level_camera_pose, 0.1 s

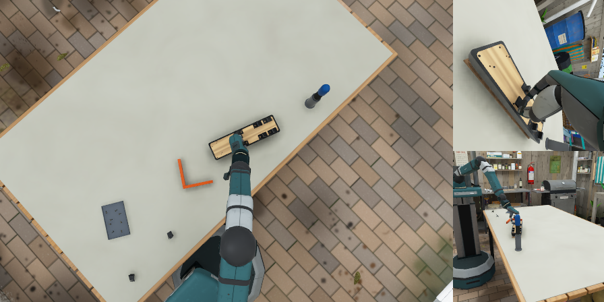R 76 1314 178, 39 91 15, -41 3 91, 6, tips 16 31 124, 16 59 125, 7 45 63. Base. Camera 1386, 1 99 11, 100 -1 0
R519828294539591515459503591006t500500500i500500500m500500500 B500500500

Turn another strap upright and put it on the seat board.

R519830295539591515459503591000t501510498i502490497
